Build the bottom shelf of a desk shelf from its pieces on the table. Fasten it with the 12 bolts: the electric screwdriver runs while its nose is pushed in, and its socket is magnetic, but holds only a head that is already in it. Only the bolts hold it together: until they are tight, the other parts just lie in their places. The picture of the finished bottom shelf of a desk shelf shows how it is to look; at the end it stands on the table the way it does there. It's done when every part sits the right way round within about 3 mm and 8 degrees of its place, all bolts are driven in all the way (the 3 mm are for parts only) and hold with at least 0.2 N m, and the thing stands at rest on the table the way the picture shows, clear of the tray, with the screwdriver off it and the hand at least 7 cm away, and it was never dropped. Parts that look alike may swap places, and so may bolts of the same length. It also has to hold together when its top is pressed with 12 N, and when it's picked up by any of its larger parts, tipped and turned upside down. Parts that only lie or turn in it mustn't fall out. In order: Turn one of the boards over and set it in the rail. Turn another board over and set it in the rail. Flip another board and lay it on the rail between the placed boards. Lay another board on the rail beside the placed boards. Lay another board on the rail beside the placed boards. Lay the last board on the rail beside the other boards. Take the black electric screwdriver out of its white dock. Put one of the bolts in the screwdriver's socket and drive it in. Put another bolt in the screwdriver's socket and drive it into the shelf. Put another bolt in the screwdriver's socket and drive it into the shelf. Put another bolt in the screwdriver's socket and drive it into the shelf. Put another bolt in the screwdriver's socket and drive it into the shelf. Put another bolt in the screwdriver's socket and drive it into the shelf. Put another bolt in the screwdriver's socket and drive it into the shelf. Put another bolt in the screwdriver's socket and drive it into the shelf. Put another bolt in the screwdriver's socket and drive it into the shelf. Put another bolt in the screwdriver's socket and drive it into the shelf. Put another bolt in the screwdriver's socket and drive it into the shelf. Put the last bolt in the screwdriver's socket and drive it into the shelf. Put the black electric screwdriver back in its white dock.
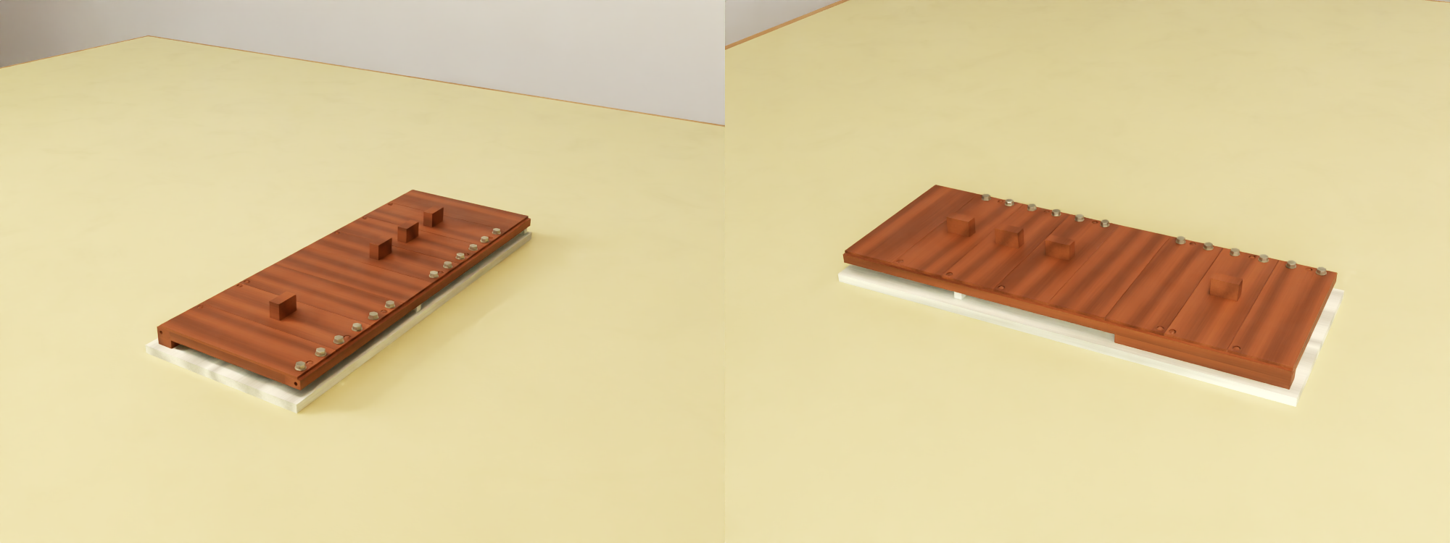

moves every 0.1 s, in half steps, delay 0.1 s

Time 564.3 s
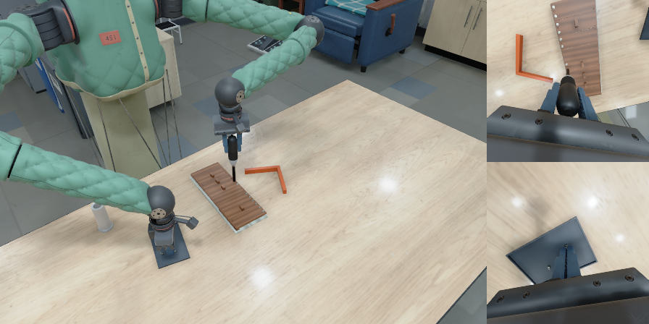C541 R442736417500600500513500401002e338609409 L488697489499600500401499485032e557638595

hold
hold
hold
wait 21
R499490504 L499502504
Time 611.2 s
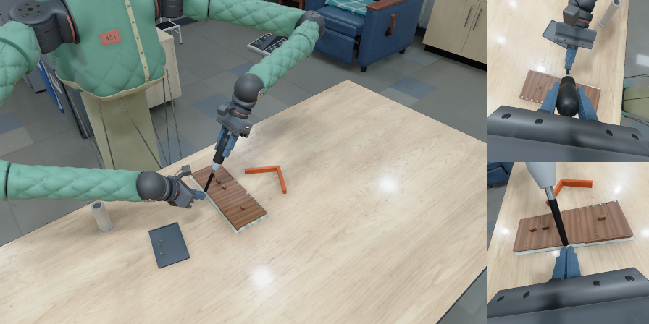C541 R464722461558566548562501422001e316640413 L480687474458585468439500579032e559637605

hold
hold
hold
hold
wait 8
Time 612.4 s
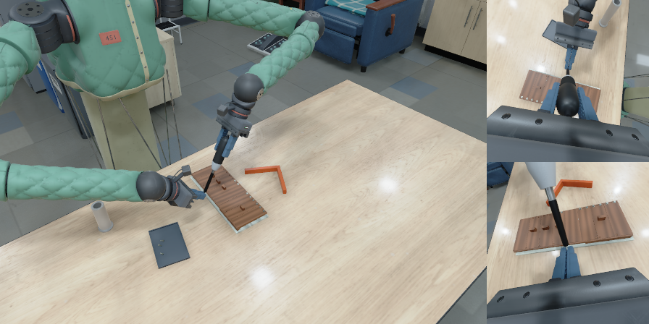C541 R464721461559566548562501422001e316640413 L480687474459585468439500579032e559637605

hold
hold
hold
hold
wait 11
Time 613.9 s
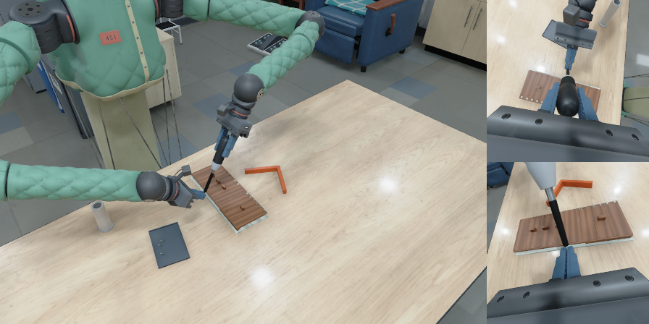C541 R464721461559566548562501422001e316640413 L480687474459585468439500579032e559637605

hold
hold
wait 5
R500498502500500500514
R500498502500500500507
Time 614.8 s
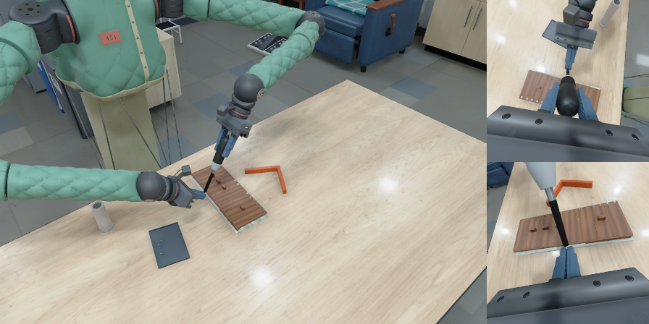C541 R464721461559566548562501422001e316640413 L480687474459585468439500579032e559637605

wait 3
L500496502
hold
hold
R492502497 L503490507
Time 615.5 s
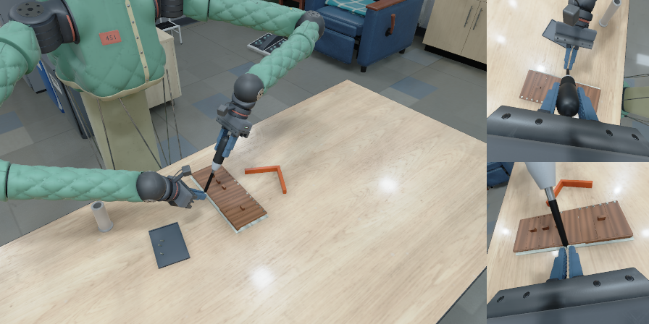C541 R464722461559566548562501422006e316640413 L480687474459585469439500579032e559637605

R482512487500502502500 L512478516500498500500
R470516473498508514500e496486497 L516472527508486499500e504478511
R458514459497518530500 L515476533523470497500
R451506450495528544500 L511482534531458495500
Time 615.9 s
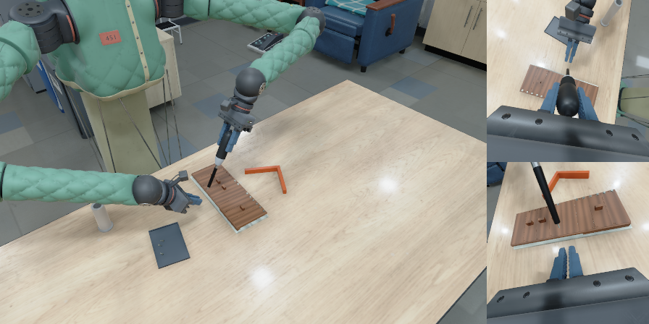C541 R461724458557568546560504420006e314639413 L482685477460586469436498577032e560634608

R449504450494534550500e524426486 L507490531533452493500
R451500448492538549500 L504492529532450491500
R451500448490542549500 L502494529532448489500
R449500450486542549500 L502498529528446488500
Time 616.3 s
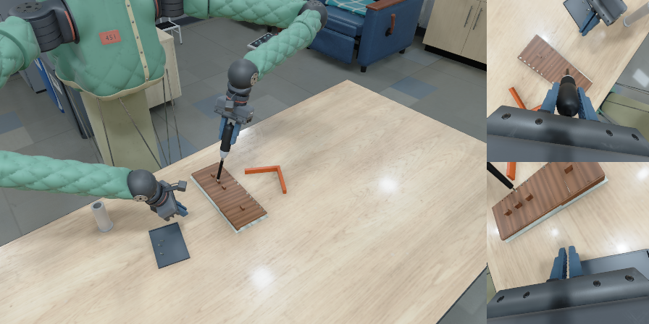C541 R449726446538588530531518407006e316624410 L484683484476595481411486544032e560627605

R449500452483544546500 L502502527526446486500e498482463
R449502452479546543500e543458495 L500508528525446484500
R451506452478544541500 L500512526521446483500
R458510457481536531500 L504520525516456486500
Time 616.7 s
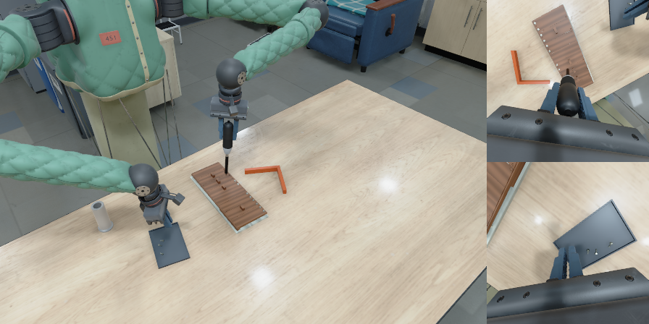C541 R438727435514599510494511401006e321613409 L485685489492599493400492504032e560623598

R465516464486526522500 L505528523510472489500e496504483
R475522478492514511500 L504530517505488495500
R487524492 L500524510
R496518499 L499514504
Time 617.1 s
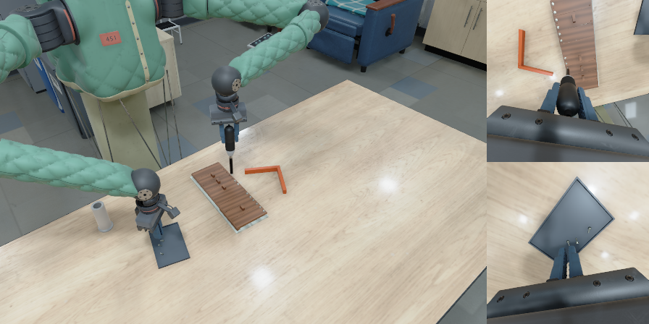C541 R432731428501600500476500403006e324611409 L486691493499600499401499485032e560624596

L500506502
hold
hold
hold
hold
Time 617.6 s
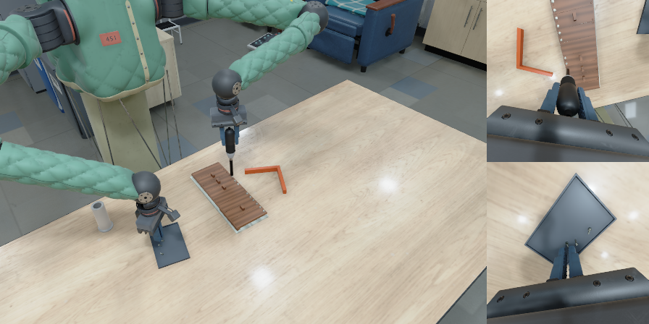C541 R432733428501600500477500403006e324613409 L486693493499600499401499485032e559625596

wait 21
L500496502
L500500502
L500502502
L500502502
L500502502
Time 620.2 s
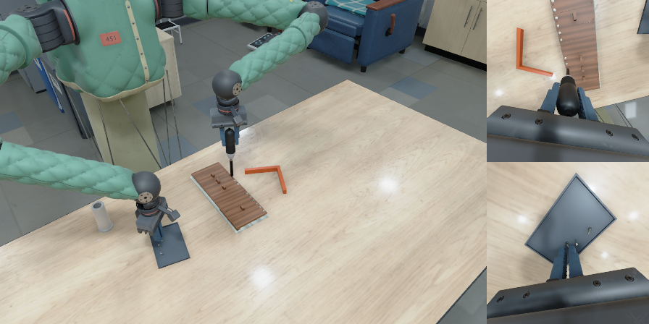C541 R432733428501600500477500403006e324613409 L486694493499600499401499485032e559626596

L500502502
L500500502
hold
hold
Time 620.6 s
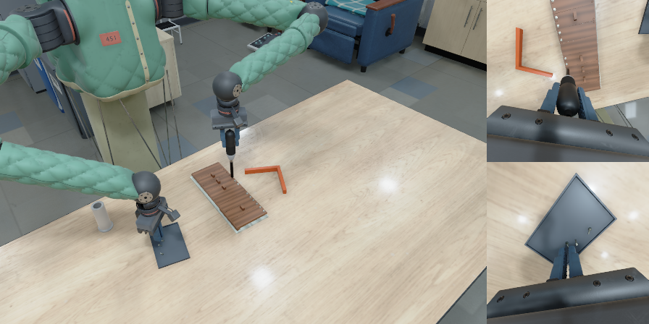C541 R432733428501600500477500403006e324613409 L486695493499600499401499485032e559626596

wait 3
L498500502
hold
L500500502
hold
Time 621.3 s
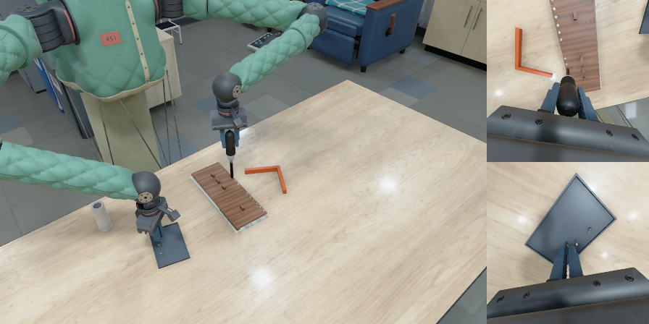C541 R432733428501600500477500403006e324613409 L486695493499600499401499485032e559627596

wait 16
R498498502
R498502502 L500500502
R498504502 L500502502
R500504502 L500504502
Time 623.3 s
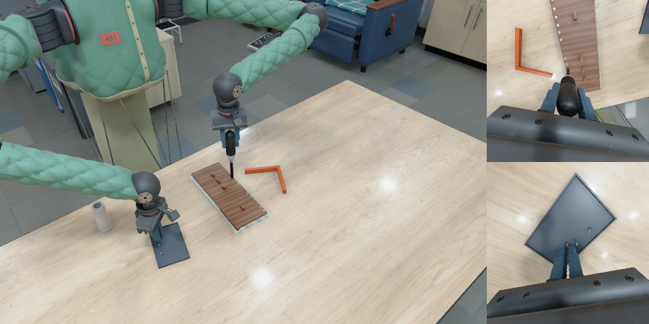C541 R432734428501600500477500403006e324613409 L486695493499600499401499485032e559627596

R500504502 L500506502
R500504502 L500508502
R498502502
R500502502 L499506504
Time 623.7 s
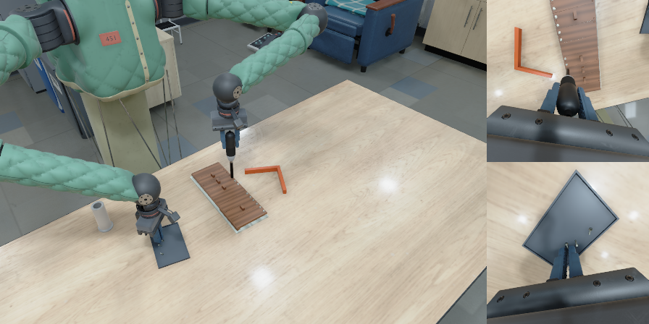C541 R432735428501600500477500403006e325614409 L486696493499600499401499485032e559627596

R500502502
R500502502
R500502502
hold
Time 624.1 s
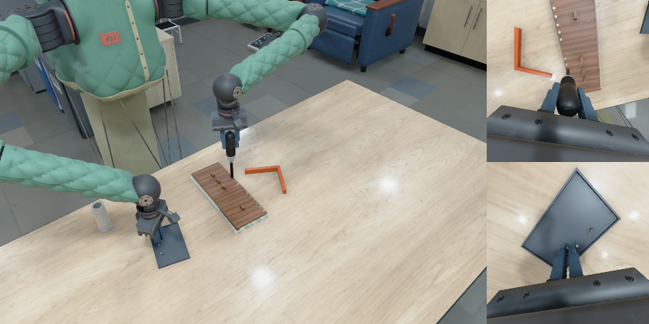C541 R432736428501600500477500403006e325614409 L486696493499600499401499485032e559627596

R500498502500500502494 L500506502
Re518500499
Le497504491
Re510506500
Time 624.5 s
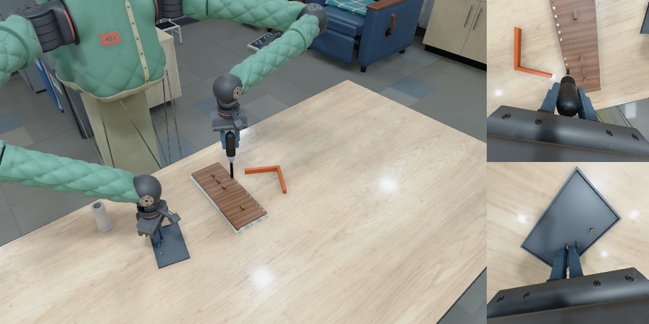C541 R432736428500600500477500403003e326614409 L486697493499600499401499485032e559628596

hold
hold
hold
hold
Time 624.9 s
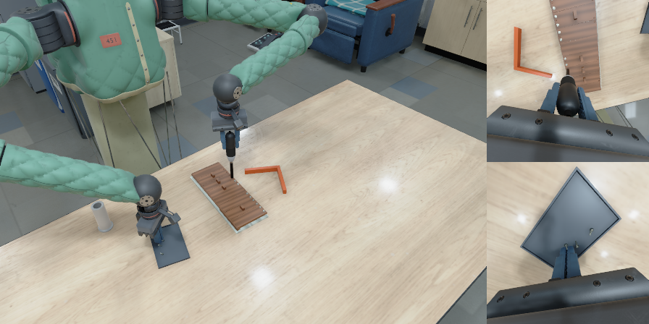C541 R432736428500600500477500403002e326614409 L486697493499600499401499485032e559628596

hold
hold
L500504502
hold
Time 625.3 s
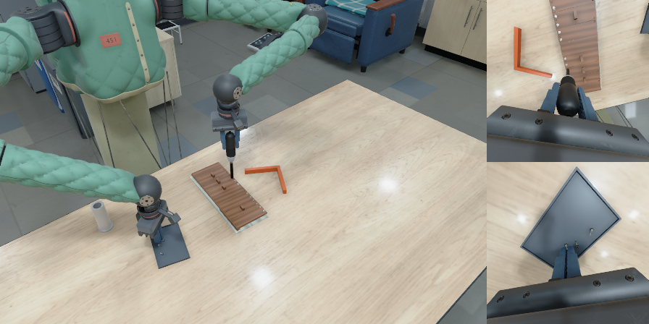C541 R432736428500600500477500403002e326614409 L486697493499600499401499485032e559628596

hold
hold
L500504502
hold
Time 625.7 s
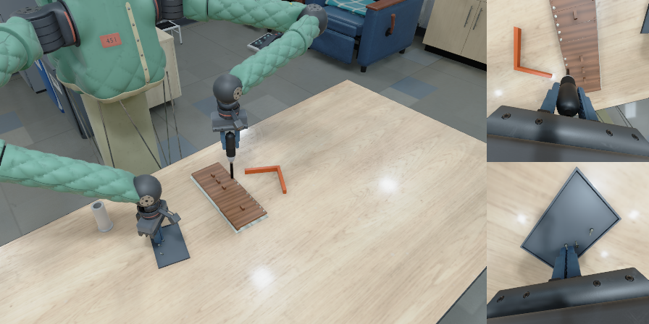C541 R432736428500600500477500403002e326614409 L486697493499600499401499485032e559628596

L497504504
hold
L500504502
hold
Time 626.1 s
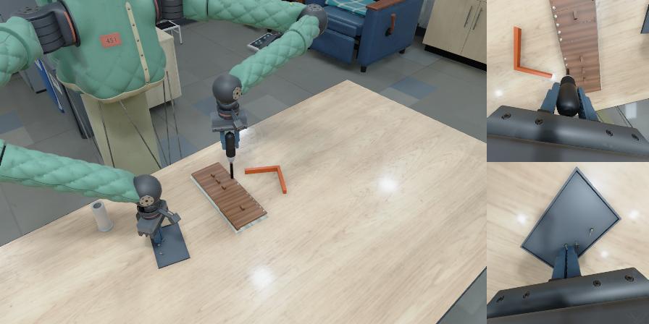C541 R432736428500600500477500403002e326614409 L486697493499600499401499485032e559628596

L500504502
hold
hold
hold
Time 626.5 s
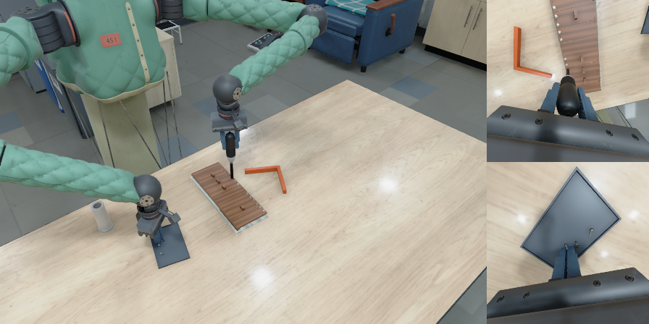C541 R432736428500600500477500403002e326614409 L486697493499600499401499485032e559628596

hold
hold
hold
hold
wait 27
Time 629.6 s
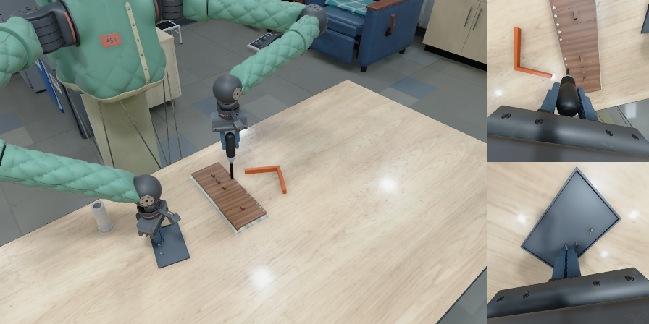C541 R432736428500600500477500403002e326614409 L486697493499600499401499485032e559628596

hold
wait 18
R501490504 L500502502
R503472507500500498500 L499494504
R511458518502494490500 L502492498504500503500
